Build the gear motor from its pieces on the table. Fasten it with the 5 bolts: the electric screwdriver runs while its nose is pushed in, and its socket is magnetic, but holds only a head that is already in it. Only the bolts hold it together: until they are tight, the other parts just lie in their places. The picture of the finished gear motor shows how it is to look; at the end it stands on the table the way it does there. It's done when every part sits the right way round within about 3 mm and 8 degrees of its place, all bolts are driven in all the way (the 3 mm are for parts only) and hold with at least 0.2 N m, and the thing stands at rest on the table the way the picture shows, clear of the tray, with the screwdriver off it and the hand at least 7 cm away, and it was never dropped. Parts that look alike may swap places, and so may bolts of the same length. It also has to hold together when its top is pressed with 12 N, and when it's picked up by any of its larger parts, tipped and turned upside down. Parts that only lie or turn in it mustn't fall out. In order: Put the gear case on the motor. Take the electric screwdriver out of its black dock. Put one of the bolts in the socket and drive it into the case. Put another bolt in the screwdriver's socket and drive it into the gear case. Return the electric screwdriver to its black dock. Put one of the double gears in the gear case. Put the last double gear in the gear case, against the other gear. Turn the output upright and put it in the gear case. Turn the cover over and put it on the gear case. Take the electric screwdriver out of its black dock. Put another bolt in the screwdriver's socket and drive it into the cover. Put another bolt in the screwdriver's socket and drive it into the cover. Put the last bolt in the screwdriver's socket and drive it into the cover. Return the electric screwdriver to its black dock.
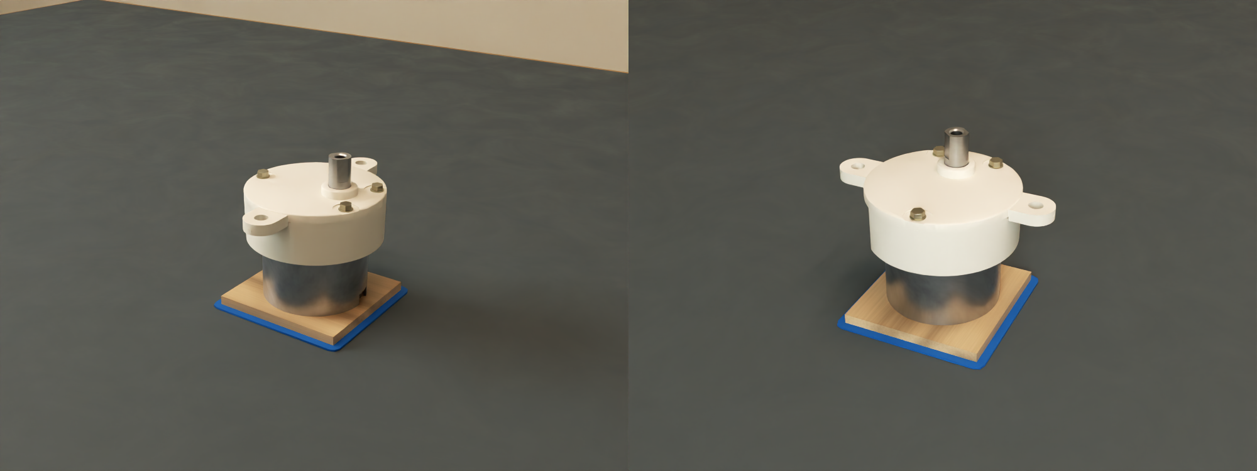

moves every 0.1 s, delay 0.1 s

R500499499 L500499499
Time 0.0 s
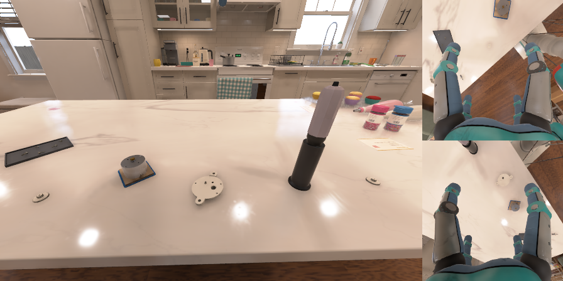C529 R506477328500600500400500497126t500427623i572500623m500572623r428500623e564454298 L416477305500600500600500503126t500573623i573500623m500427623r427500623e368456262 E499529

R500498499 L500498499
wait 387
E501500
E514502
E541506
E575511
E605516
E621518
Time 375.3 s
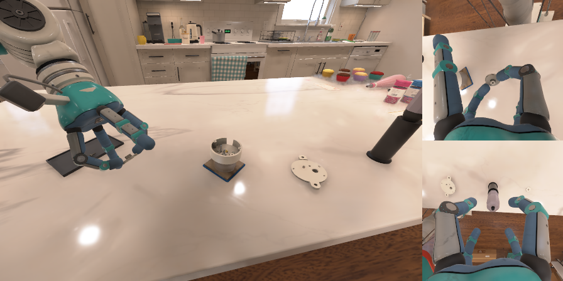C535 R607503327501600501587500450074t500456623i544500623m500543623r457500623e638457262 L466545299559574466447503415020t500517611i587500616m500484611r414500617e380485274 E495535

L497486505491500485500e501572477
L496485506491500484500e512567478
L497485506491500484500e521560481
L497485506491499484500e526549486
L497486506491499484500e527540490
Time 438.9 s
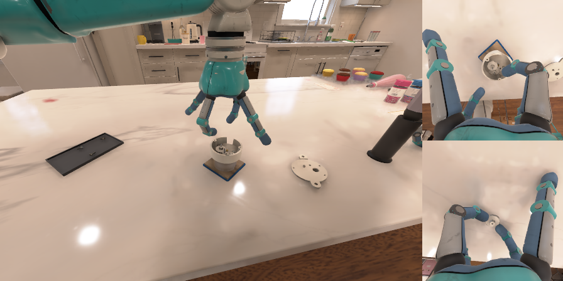C537 R654564338500600500591500458020t500482611i591500613m500516611r410500614e635483274 L506538321501600501561499579044t500529611i594500610m500471612r408500612e439491293 E495535

hold
hold
Rt500504498
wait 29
Rm500495497
hold
hold
hold
hold
hold
hold
hold
hold
hold
hold
hold
hold
hold
hold
hold
hold
Rt500504497
hold
hold
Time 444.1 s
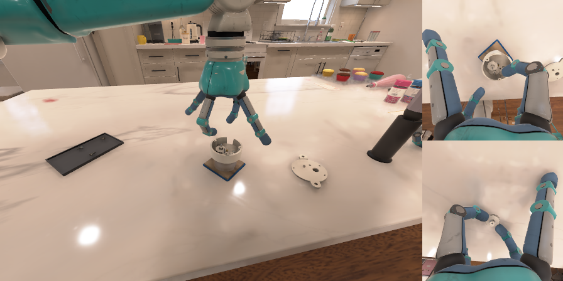C537 R654564338500600500591500458020t500482611i591500613m500516611r410500614e635483274 L506538321501600501561499579044t500529611i594500610m500471612r408500612e439491293 E495535

hold
hold
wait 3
R500499500t500503498 L499498499501501500500m500501500
R500492500 L493498497501502500500
R499483501500501500500 L486498494500504500500t500499500
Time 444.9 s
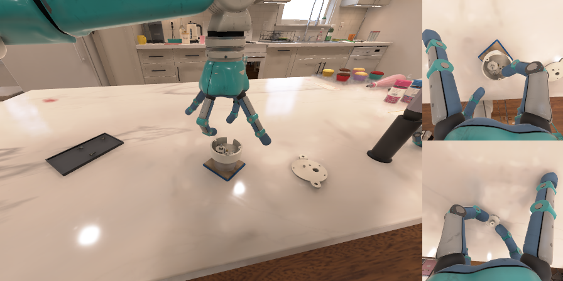C537 R654564338500600500591500458020t500482611i590500614m500516611r410500614e635483273 L506538321501600501562498578044t500529611i594500610m500471612r408500612e438491293 E495535

R496473505500505500500 L480497490499505500500
R491466511500509500500 L477497488499506500500t500498500m500501500
R486465520500516500500 L474498489500507500500t500499500
R482465528500522500500 L472498489500508500500i502500498m500501499e471506495
R477467530500524500500 L471498488500508500500t500499500i503500497m500501500r497500497
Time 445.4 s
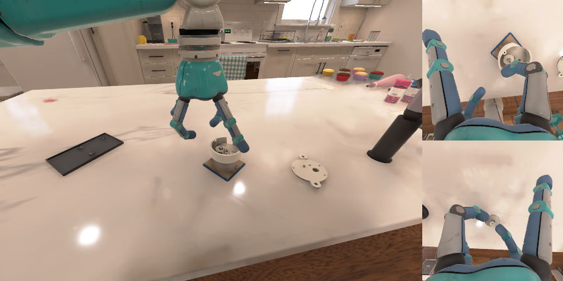C537 R649549345500600500582500442020t500482611i587500616m500516611r414500617e632476278 L494537316501600501570499571041t500527611i594500610m500473612r408500612e424493292 E495535

R473469527500524499500 L470497487500508501500i502500498m500501500r496500496e468492498
R468472523500524499500e484488519 L470496486499509501500t500496499i501500499m500506498r496500497
R463476520500523500500 L470495486499509500500t500493497i499500501m500511495r499500499
R458482514500521500500 L470497486499508500500t500489494i497500503m500516491r502500501
R453488507500518500500 L469500486499508500500t500491496i494500505m500512494r505500504
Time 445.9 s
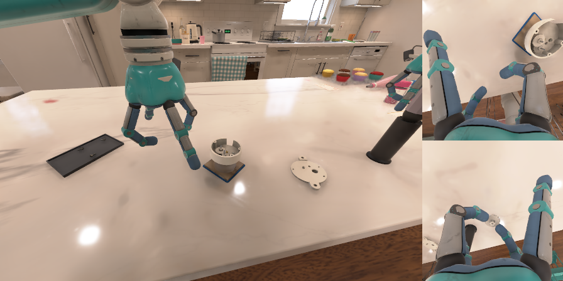C535 R632542356500600500553500415020t500482611i587500616m500516611r414500617e623478285 L477543308501600500580499560031t500523610i593500611m500478609r407500611e408497287 E495535

R452491503500516500500 L469498487500508500500t500504503i504500497m500493504r496500496
R451491501500515500500 L469497486500508500500t500507505i505500496m500490507
R450493500500514500500 L470497486499508501500
R450494500501514501500 L470498486499509501500t500501501i503500497m500497502r497500498
R451495499500514501500 L471498487500509500500
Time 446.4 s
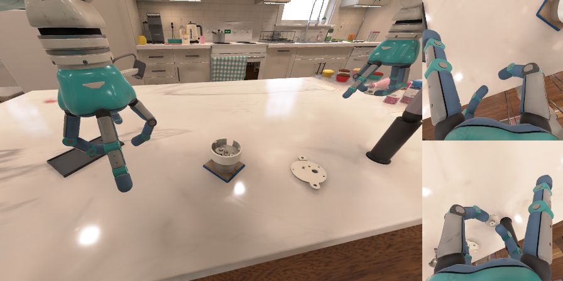C535 R603538358501600500523500403020t500482611i587500616m500516611r414500617e619476289 L459543300500600499589500546031t500522611i595500610m500478611r405500609e388496278 E495535

R450496498500515500500 L470498486500508500500t500499500m500501500
R450496495500516500500 L470497487499508500500
R451498490500517500500t500504498m500494497 L470497487499508500500t500499500
R453499485500518500500 L470497487500508500500t500497498i502500498m500504498r501500501
R454498481500518500500e491497507 L470497487500508500500t500494497i500500499m500508496r503500503
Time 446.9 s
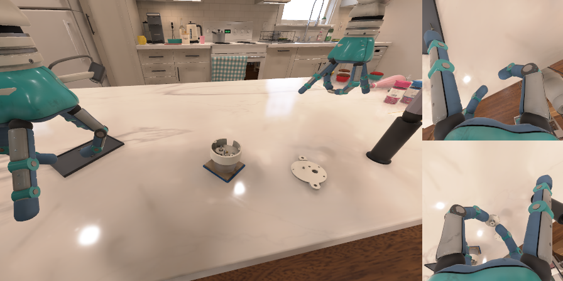C535 R577538355500600500493500400020t500483611i587500616m500516611r414500617e613476293 L443543293500600499595500531029t500521611i593500611m500479611r404500608e374492266 E495535

R454499478500519500500 L469496487499509500500t500490495i498500502m500514492r505500505
R455501476500521500500 L469496486499509500500t500491495i496500503m500512492r507500505
R456500475500521500500 L470496486500508500500t500503503i503500497m500495504r498500498
R457501473499521500500 L470498485500508500500t500506505m500491507r497500497
R458500474500521500500 L470497487499508500500i507500494
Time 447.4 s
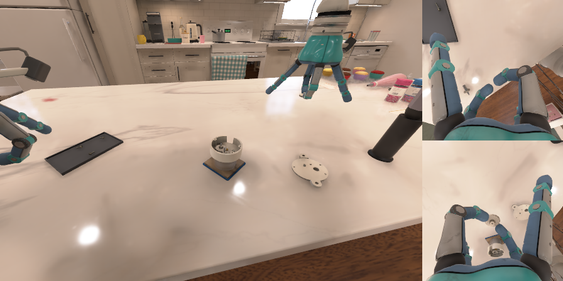C537 R554530345501600500458500409020t500483611i587500616m500516611r414500617e608469299 L428534288500600498599500516013t500514608i590500613m500488607r410500614e363478253 E495535

R458500475500521500500 L470497487499508500500t500501501m500497502
R458500475500520500500 L470498487500508500500
R458501474500520500500 L470498487500509500500t500499500r494500495
R458501474500521500500 L470497487500509500500t500497499i499500501m500504498r495500496
R458501475500521500500 L471496487499508500500t500494497i495500504m500508496r498500498
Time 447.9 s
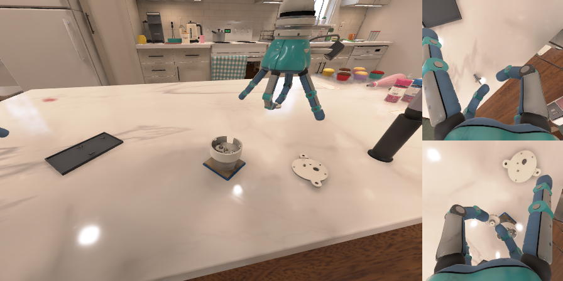C537 R531532331501600500427501432020t500483611i587500616m500516611r414500617e596471305 L412534281500600497600500499021t500517611i596500609m500483611r408500612e356467236 E495535

R458501475500521500500 L470497487499508500500t500491495m500513492r502500502
R459502476500520500500 L470500487500508500500t500492495i495500504m500512492r506500504
R465507479500517500500 L474507488500507500500t500504503i504500497m500495504r497500497
R474513483500513500500 L478513490500506500500
R486518490500507500500 L484517494500504500500
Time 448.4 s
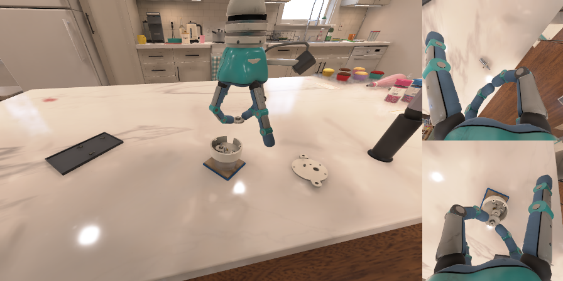C537 R511535319501600500408501461020t500483611i587500616m500516611r414500617e580475308 L397536275500600497599500485006t500511608i594500611m500491607r408500612e355456223 E495535

R495519496500503500500 L490519496500503500500
R499515499 L495519498
R500509499 L498517499
R500505499 L500514500
R500504499 L501510500
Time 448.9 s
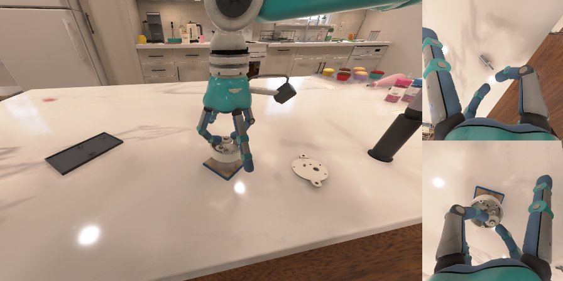C537 R508543318502600499406501465020t500483611i587500616m500516611r414500617e578479308 L392545274500600496598499481017t500515611i596500608m500485611r404500609e354460223 E495535

R500503499 L500505499
R500502500
hold
Rm500494496
hold
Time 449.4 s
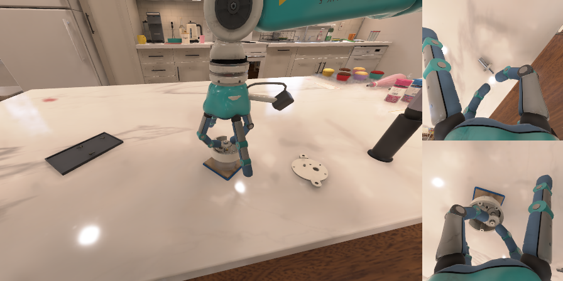C537 R508546318502600499406501465020t500483611i587500616m500516611r414500617e578481307 L393549274500600497598499481017t500515611i596500608m500485611r404500609e354462224 E495535

hold
hold
hold
R500499499
hold
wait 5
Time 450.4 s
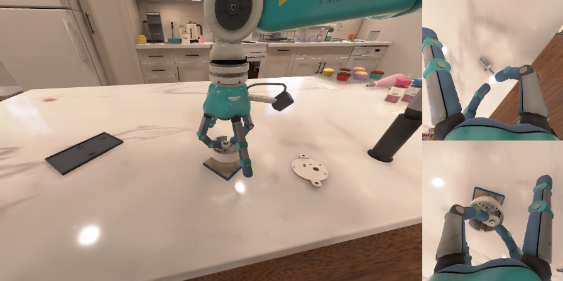C537 R508546317502600499406501465020t500483611i587500616m500516611r414500617e578481307 L393549274500600497598499481017t500515611i596500608m500485611r404500609e354462224 E495535

hold
hold
Rm500494497
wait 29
R500499499501500500500
R499500499503501501500
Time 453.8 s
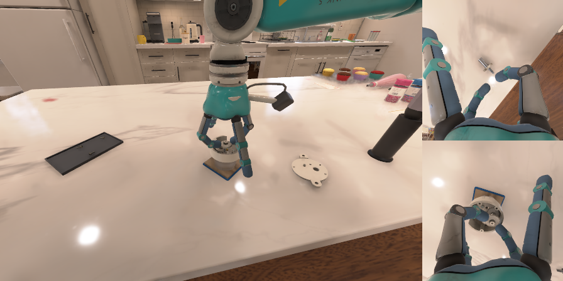C537 R508546318502600500406501465020t500483611i587500616m500516611r414500617e578481307 L393549274500600497598499481017t500515611i596500608m500485611r404500609e354462224 E495535

R499502498504501502500
R499503498
R500503499
R500503499501501500500
hold
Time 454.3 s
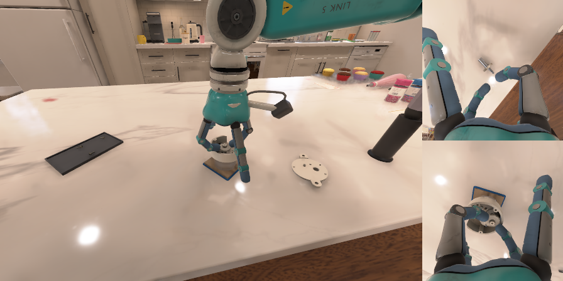C537 R508548317500600503406501466020t500483611i587500616m500516611r414500617e578482307 L393549274500600497598499481017t500515611i596500608m500485611r404500609e354462224 E495535

R500500499500500500500m500494496
hold
hold
hold
hold
hold
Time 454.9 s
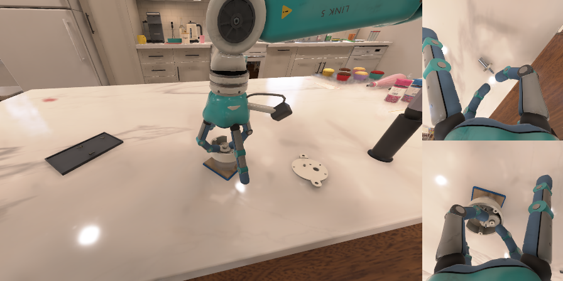C537 R507548317500600504406501466020t500482611i587500616m500516611r414500617e578482307 L393549274500600497598499481017t500515611i596500608m500485611r404500609e354462224 E495535

Rm500495497
hold
hold
hold
hold
hold
hold
hold
hold
Rm500495498
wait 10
Rt500504497
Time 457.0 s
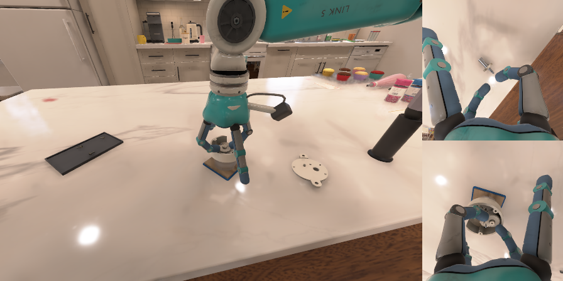C537 R507548317500600504406501466020t500482611i587500616m500516611r414500617e578482307 L393549274500600497598499481017t500515611i596500608m500485611r404500609e354462224 E495535

hold
Rm500496499r499500499
Rt500503498i502500499m500497499r498500498
Rt500502498i503500498m500498499r496500497
Ri503500497m500498500
Rt500502499i504500497m500499500r494500495
